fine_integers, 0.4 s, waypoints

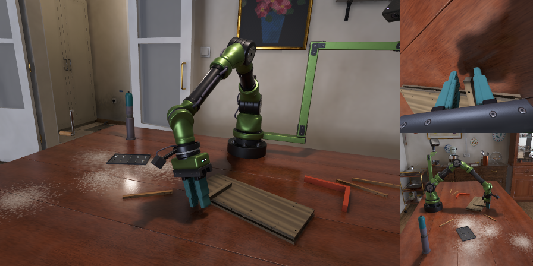R 503 -49 29, 13 31 -94, -35 -87 -34, 27. Camera 1030 119 371, -91 -30 -27, -32 95 3
50318,-4914,2907,-27522,5349,-928,2741

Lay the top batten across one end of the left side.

48651,-4012,3715,-30593,5941,-62,2741
